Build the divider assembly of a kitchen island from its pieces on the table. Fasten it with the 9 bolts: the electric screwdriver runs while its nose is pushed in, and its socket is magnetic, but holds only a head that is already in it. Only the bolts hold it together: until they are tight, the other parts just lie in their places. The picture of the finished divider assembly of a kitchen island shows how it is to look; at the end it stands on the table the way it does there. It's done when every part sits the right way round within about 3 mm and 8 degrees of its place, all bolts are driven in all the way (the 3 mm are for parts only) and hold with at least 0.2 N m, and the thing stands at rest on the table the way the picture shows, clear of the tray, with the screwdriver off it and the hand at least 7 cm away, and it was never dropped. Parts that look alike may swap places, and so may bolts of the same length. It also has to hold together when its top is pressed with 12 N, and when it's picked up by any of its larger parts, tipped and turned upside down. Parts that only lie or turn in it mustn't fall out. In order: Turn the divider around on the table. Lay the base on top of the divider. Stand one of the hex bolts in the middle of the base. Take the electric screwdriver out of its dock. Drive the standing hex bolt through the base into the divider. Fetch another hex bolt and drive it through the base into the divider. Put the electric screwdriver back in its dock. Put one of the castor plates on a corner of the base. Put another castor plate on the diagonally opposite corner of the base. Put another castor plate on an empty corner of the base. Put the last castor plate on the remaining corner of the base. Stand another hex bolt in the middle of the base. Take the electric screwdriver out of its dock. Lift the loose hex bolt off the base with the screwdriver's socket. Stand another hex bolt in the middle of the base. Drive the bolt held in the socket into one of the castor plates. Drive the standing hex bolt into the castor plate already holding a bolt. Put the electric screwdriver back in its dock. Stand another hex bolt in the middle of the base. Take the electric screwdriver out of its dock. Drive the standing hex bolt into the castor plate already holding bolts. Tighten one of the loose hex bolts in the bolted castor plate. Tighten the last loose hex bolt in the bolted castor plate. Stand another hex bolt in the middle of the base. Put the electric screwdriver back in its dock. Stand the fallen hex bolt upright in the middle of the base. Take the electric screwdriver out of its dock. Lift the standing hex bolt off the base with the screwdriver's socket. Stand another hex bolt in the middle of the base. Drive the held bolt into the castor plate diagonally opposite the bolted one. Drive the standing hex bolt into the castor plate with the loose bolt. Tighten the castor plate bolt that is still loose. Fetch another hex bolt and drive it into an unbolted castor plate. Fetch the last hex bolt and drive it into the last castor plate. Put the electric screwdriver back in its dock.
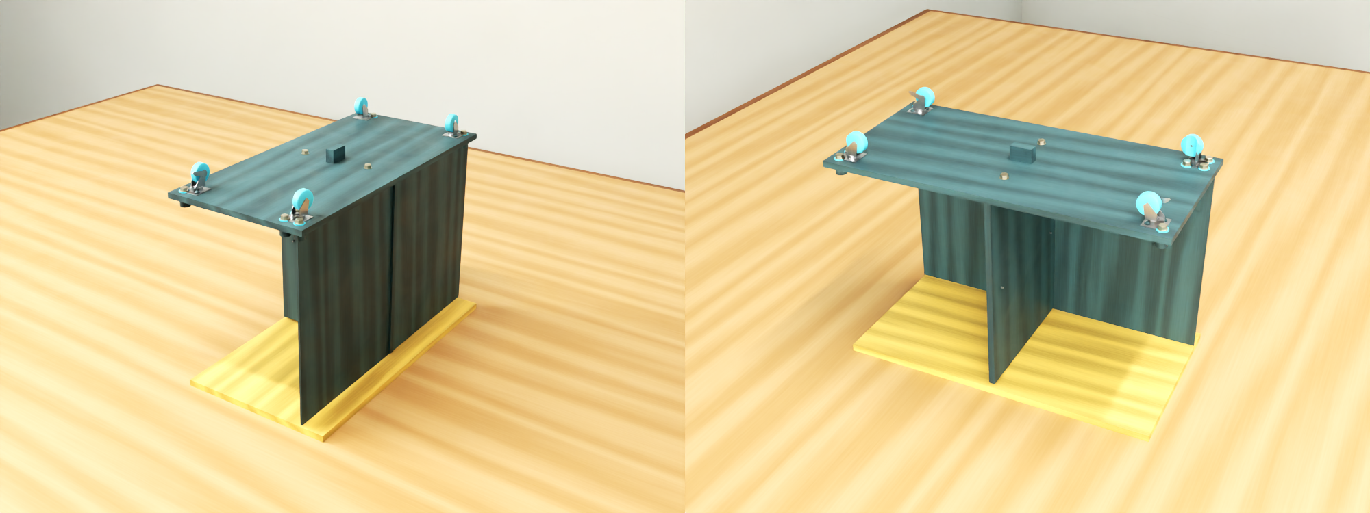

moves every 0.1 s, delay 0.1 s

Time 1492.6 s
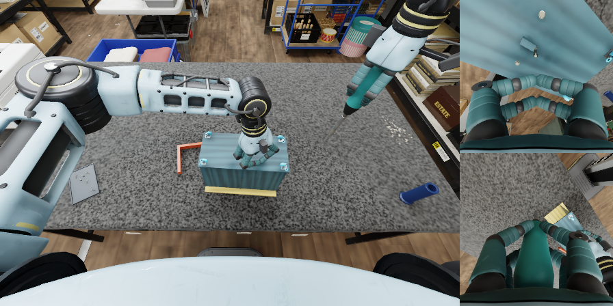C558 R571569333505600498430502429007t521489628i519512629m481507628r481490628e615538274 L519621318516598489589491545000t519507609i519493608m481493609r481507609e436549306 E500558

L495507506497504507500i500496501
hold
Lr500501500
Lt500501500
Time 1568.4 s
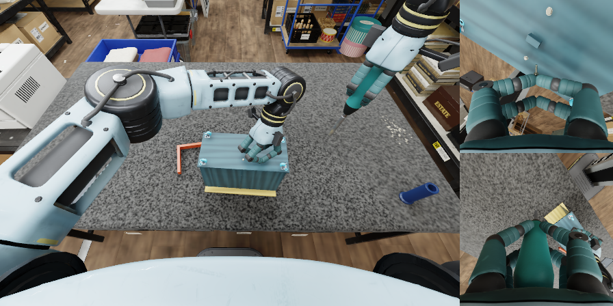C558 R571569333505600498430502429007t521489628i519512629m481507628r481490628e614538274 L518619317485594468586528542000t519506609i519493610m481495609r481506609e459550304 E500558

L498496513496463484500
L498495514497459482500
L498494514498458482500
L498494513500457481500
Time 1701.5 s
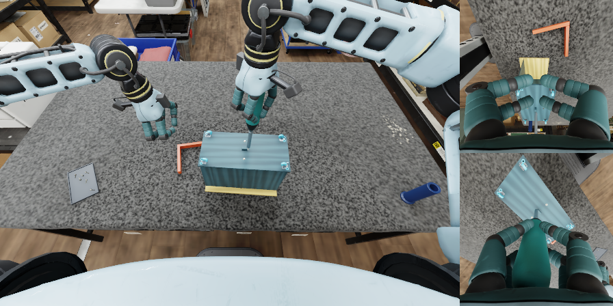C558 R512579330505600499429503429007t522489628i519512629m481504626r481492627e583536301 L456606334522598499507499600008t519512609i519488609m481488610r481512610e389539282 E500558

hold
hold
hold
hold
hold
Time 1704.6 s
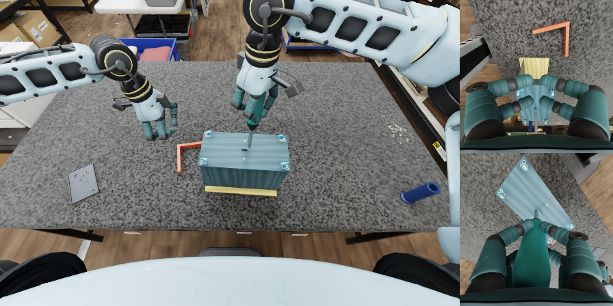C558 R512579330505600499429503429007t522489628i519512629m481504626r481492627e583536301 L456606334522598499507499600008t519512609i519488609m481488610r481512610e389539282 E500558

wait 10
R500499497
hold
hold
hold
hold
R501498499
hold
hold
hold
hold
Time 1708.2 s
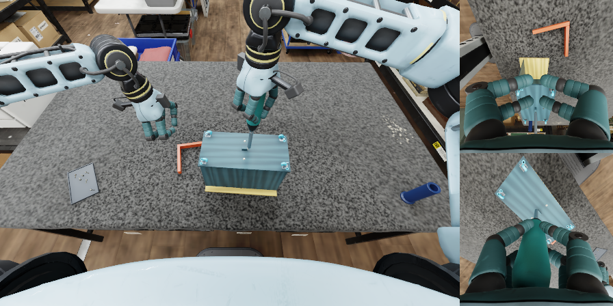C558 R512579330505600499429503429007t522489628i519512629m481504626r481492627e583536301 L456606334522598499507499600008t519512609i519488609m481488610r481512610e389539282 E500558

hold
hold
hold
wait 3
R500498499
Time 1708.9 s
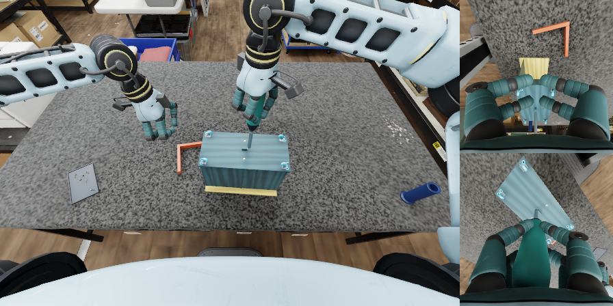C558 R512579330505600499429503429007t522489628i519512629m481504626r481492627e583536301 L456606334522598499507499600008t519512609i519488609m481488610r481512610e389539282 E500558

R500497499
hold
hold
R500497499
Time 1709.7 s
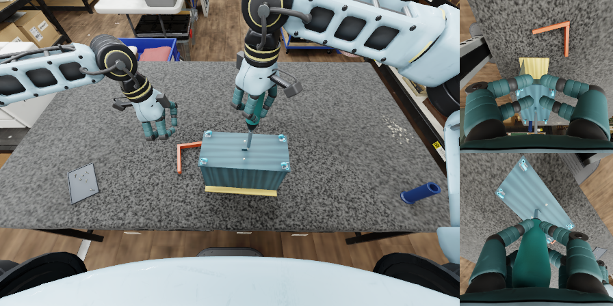C558 R512579330505600499429503429007t522489628i519512629m481504626r481492627e583536301 L456606334522598499507499600008t519512609i519488609m481488610r481512610e389539282 E500558

hold
hold
hold
hold
hold
hold
hold
hold
hold
hold
hold
hold
R501499498
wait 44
R501498498
hold
hold
hold
hold
hold
hold
hold
hold
hold
hold
hold
hold
hold
hold
hold
R501499499
hold
R501500498
hold
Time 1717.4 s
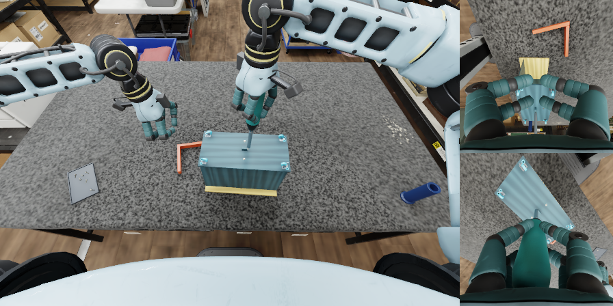C558 R512579330505600499429503429007t522489628i519512629m481504626r481492627e583536301 L456606334522598499507499600008t519512609i519488609m481488610r481512610e389539282 E500558

hold
hold
hold
hold
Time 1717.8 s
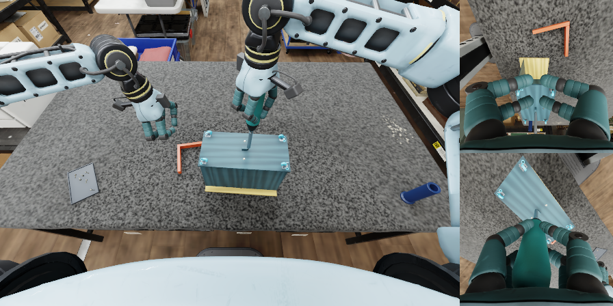C558 R512579330505600499429503429007t522489628i519512629m481504626r481492627e583536301 L456606334522598499507499600008t519512609i519488609m481488610r481512610e389539282 E500558

hold
hold
hold
hold
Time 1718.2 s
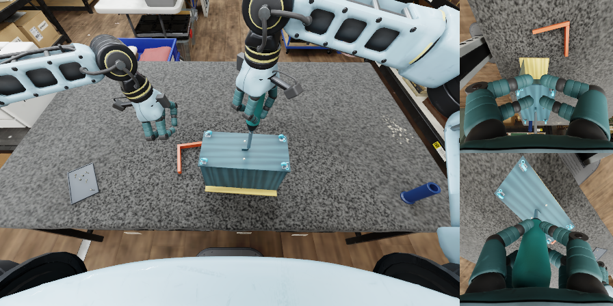C558 R512579330505600499429503429007t522489628i519512629m481504626r481492627e583536301 L456606334522598499507499600008t519512609i519488609m481488610r481512610e389539282 E500558

hold
hold
hold
hold
hold
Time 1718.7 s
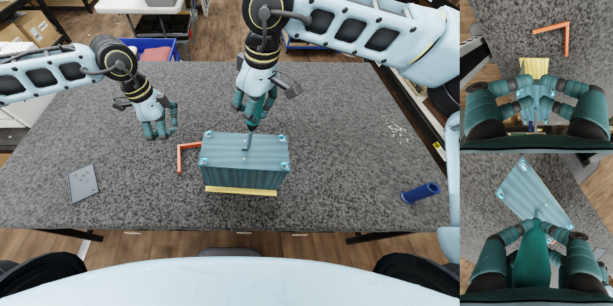C558 R512579330505600499429503429007t522489628i519512629m481504626r481492627e583536301 L456606334522598499507499600008t519512609i519488609m481488610r481512610e389539282 E500558

hold
hold
R501497499
hold
hold
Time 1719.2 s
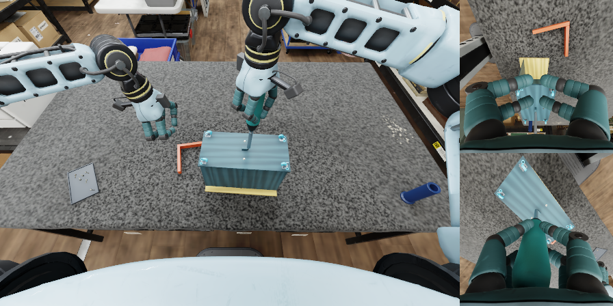C558 R512579330505600499429503429007t522489628i519512629m481504626r481492627e583536301 L456606334522598499507499600008t519512609i519488609m481488610r481512610e389539282 E500558

R500497499
R500498499
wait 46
R500499498
hold
hold
hold
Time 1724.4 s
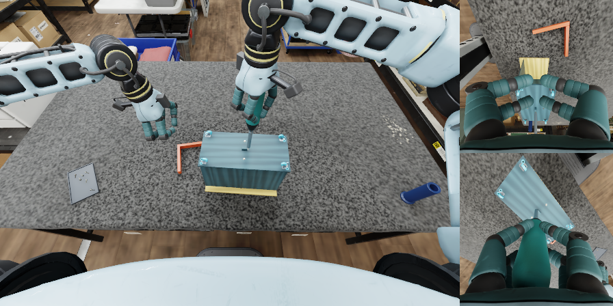C558 R512579330505600499429503429007t522489628i519512629m481504626r481492627e583536301 L456606334522598499507499600008t519512609i519488609m481488610r481512610e389539282 E500558

hold
hold
hold
hold
hold
hold
hold
hold
hold
hold
hold
hold
R500498499
hold
hold
R501498499
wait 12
R501500498
hold
hold
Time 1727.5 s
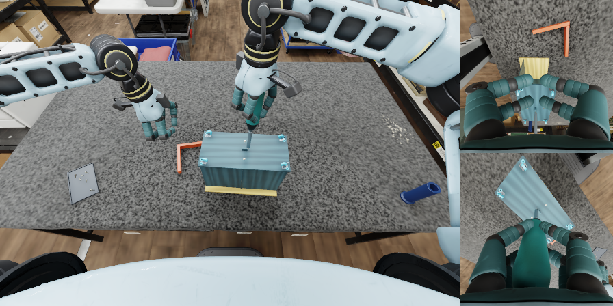C558 R512579330505600499429503429007t522489628i519512629m481504626r481492627e583536301 L456606334522598499507499600008t519512609i519488609m481488610r481512610e389539282 E500558

R501500499
hold
hold
hold
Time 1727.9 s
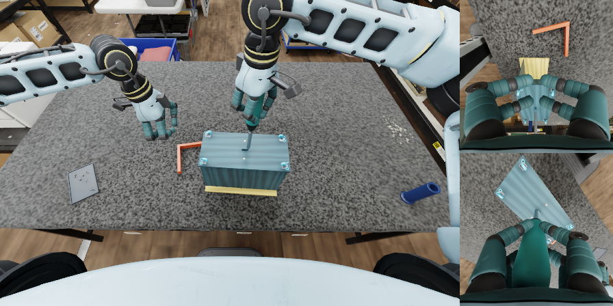C558 R512580330505600499429503429007t522489628i519512629m481504626r481492627e583536301 L456606334522598499507499600008t519512609i519488609m481488610r481512610e389539282 E500558

hold
hold
hold
hold
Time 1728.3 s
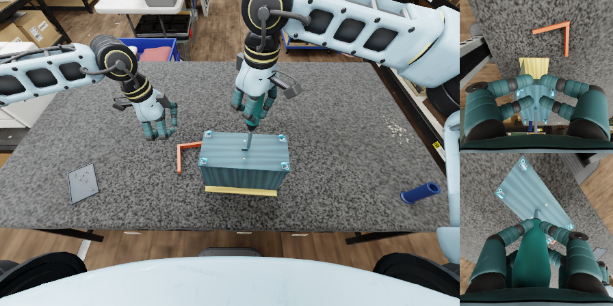C558 R512580330505600499429503429007t522489628i519512629m481504626r481492627e583536301 L456606334522598499507499600008t519512609i519488609m481488610r481512610e389539282 E500558

hold
hold
hold
hold
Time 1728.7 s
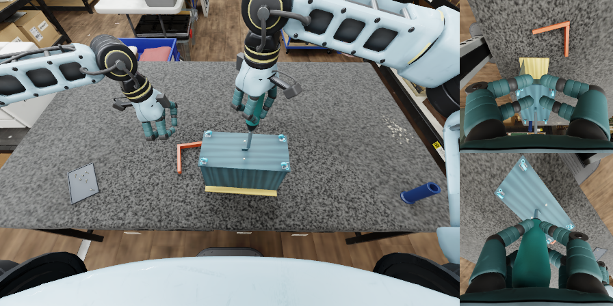C558 R512580330505600499429503429007t522489628i519512629m481504626r481492627e583536301 L456606334522598499507499600008t519512609i519488609m481488610r481512610e389539282 E500558

hold
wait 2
R500499499
R499499499
hold
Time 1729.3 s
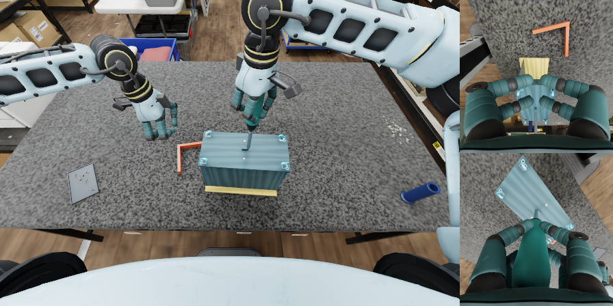C558 R512580330505600499429503429007t522489628i519512629m481504626r481492627e583536301 L456606334522598499507499600008t519512609i519488609m481488610r481512610e389539282 E500558

R499499499
R499499499501500500500
hold
R499500499
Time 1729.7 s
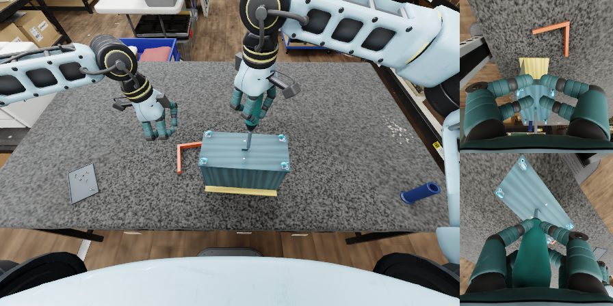C558 R511580330505600499429503429006t522489628i519512629m481504626r481492627e582536301 L456606334522598499507499600008t519512609i519488609m481488610r481512610e389539282 E500558

hold
R500501499
R501503499
R501504499
R501505499
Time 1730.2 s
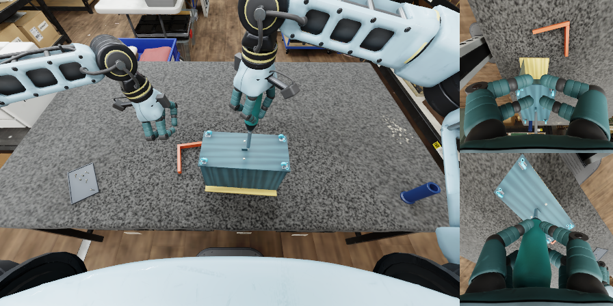C558 R511580330505600499429503429006t522489628i519512629m481504626r481492627e582536301 L456606334522598500507499600008t519512609i519488609m481488610r481512610e389539283 E500558

R501505499500500500500
hold
hold
hold
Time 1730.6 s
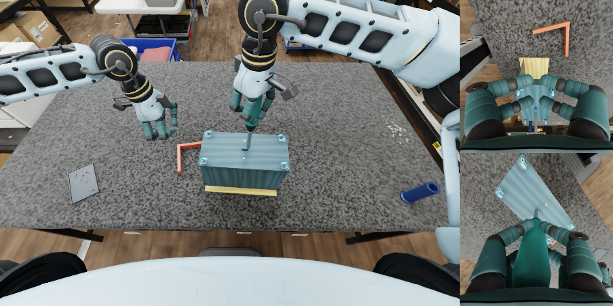C558 R511581330506600499429503429006t522489628i519512629m481504626r481492627e582536302 L456606334522598500507499600008t519512609i519488609m481488610r481512610e389539283 E500558

hold
hold
hold
hold
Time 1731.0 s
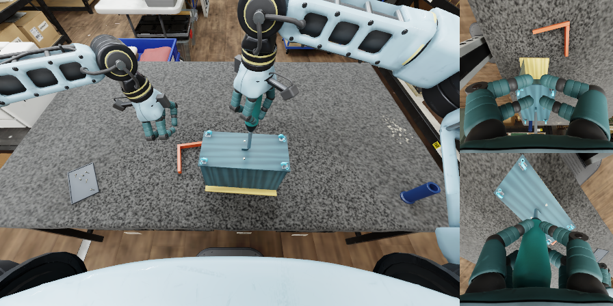C558 R511581330506600499429504429006t522489628i519512629m481504626r481492627e582536302 L456606334522598500507499600008t519512609i519488609m481488610r481512610e389539283 E500558

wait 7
R500503498
hold
hold
R500503500
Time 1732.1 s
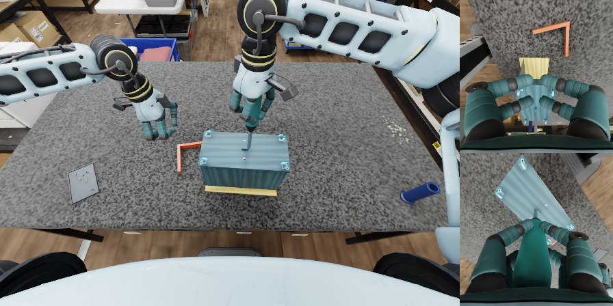C558 R511581330506600499429504429006t522489628i519512629m481504626r481492627e582536302 L456606334522598500507499600008t519512609i519488609m481488610r481512610e389539283 E500558

hold
R501503501
hold
hold
R501502498
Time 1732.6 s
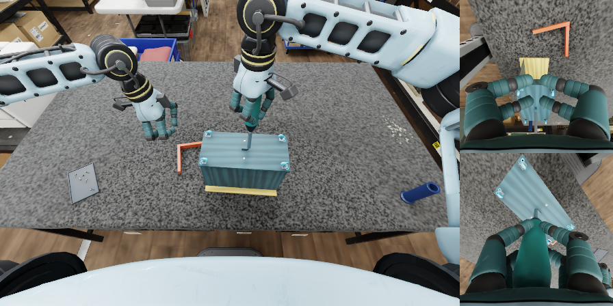C558 R511581330506600499429504429006t522489628i519512629m481504626r481492627e581536302 L456606334522598500507499600008t519512609i519488609m481488610r481512610e389539283 E500558

hold
hold
R501502499
hold
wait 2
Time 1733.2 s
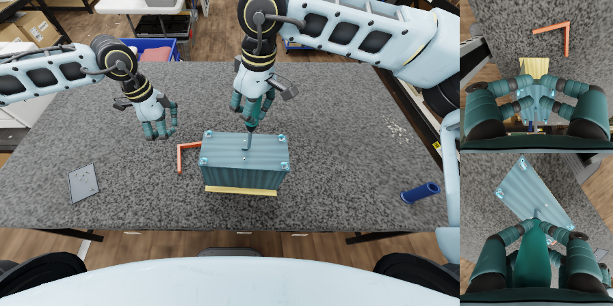C558 R511581330506600499429504429006t522489628i519512629m481504626r481492627e582536302 L456606334522598500507499600008t519512609i519488609m481488610r481512610e389539283 E500558

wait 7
R501503498
hold
hold
R501502501
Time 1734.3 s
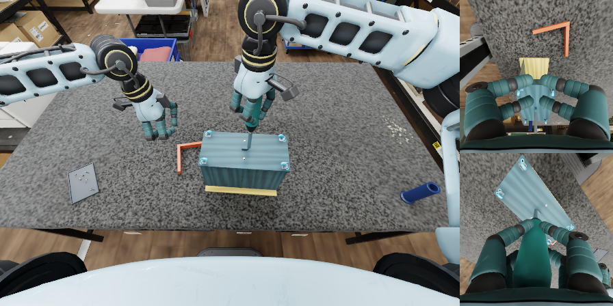C558 R511581330506600499429504429006t522489628i519512629m481504626r481492627e582536302 L456606334522598500507499600008t519512609i519488609m481488610r481512610e389539283 E500558

R501502502
hold
hold
R500503499
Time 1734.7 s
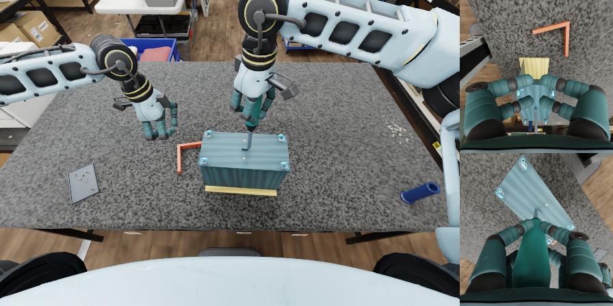C558 R511581331506600499429503430006t522489628i519512629m481504626r481492627e582536302 L456606334522598500507499600008t519512609i519488609m481488610r481512610e389539283 E500558

R500503497
hold
R500502498
hold
R500502500
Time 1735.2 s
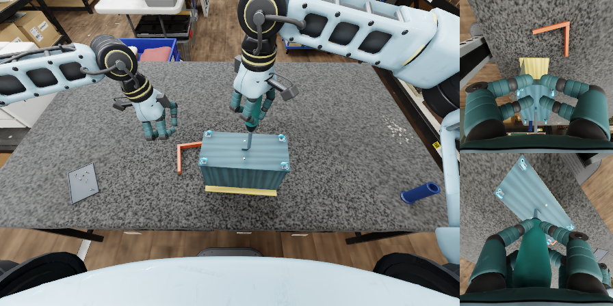C558 R511581330506600499429504429006t522489628i519512629m481504626r481492627e582536302 L456606334522598500507499600008t519512609i519488609m481488610r481512610e389539283 E500558

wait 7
R501501499
R502499499
R503498499
R503497499
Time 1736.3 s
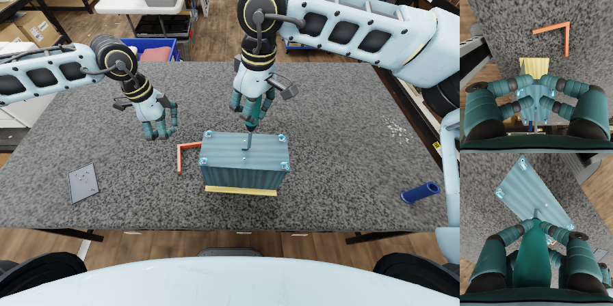C558 R511580330506600499429504430006t522489628i519512629m481504626r481492627e582536302 L456606334522598500507499600008t519512609i519488609m481488610r481512610e389539283 E500558

hold
hold
R501499499
hold
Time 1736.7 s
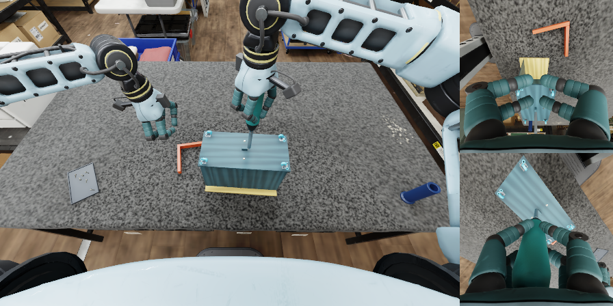C558 R512580330506600499429503430006t522489628i519512629m481504626r481492627e582536301 L456606334522598499507499600008t519512609i519488609m481488610r481512610e389539282 E500558

hold
hold
hold
hold
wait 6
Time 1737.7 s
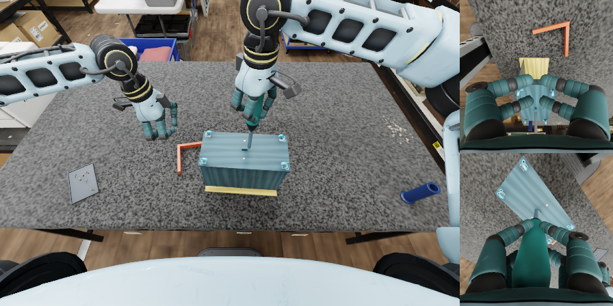C558 R512580330506600499429503429006t522489628i519512629m481504626r481492627e582536301 L456606334522598499507499600008t519512609i519488609m481488610r481512610e389539282 E500558

hold
R501495498
R501489498
R495484497
R485484494
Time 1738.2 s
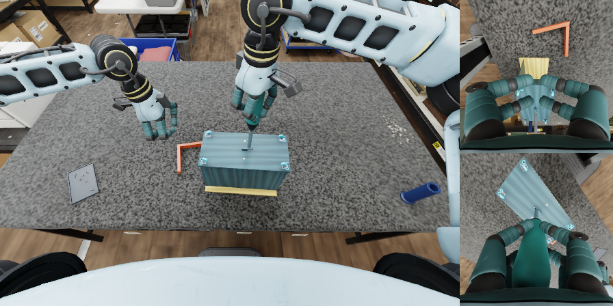C558 R512578330505600499429503430006t522489628i519512629m481504626r481492627e582536301 L456606334522598499507499600008t519512609i519488609m481488610r481512610e389539282 E500558

R474486490501500501500
R465488488
R465490488
R469492489
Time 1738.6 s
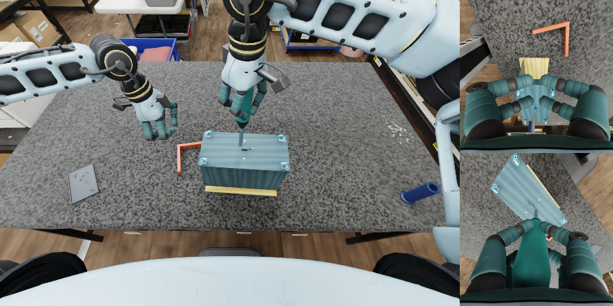C558 R503574328505600500429503430006t522489628i519512629m481504626r481492627e577533302 L456606334522598499507499600008t519512609i519488609m481488610r481512610e389539282 E500558

R479494492
hold
hold
hold
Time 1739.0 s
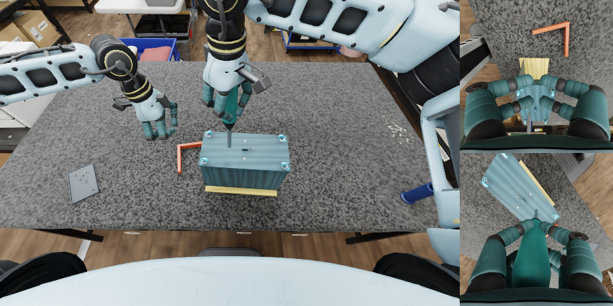C558 R497573326505600500429503430006t522489628i519512629m481504626r481492627e570532303 L456606334522598499507499600008t519512609i519488609m481488610r481512610e389539282 E500558

hold
hold
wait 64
R507500501
R516502504
